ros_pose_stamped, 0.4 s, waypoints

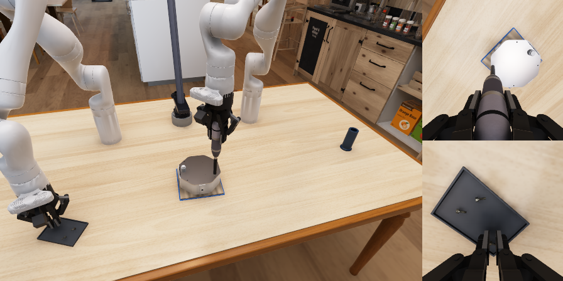R 482 -478 799, 0 0 -100, 23 -97 0, 8. L 461 26 1004, 1 -1 -100, -78 -63 0, 32. Camera 1028 -170 1438, -76 24 -61, 28 96 2
right_pose: {position: {x: 0.4823, y: -0.4776, z: 0.7990}, orientation: {x: -0.993, y: -0.114, z: -0.001, w: 0.002}}
right_gripper: {position: 0.0080}
left_pose: {position: {x: 0.4609, y: 0.0256, z: 1.0035}, orientation: {x: 0.903, y: -0.429, z: 0.004, w: 0.001}}
left_gripper: {position: 0.0324}

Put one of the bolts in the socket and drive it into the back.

right_gripper: {position: 0.0090}
left_pose: {position: {x: 0.4595, y: 0.0264, z: 1.0020}, orientation: {x: 0.903, y: -0.429, z: 0.004, w: 0.001}}
left_gripper: {position: 0.0224}
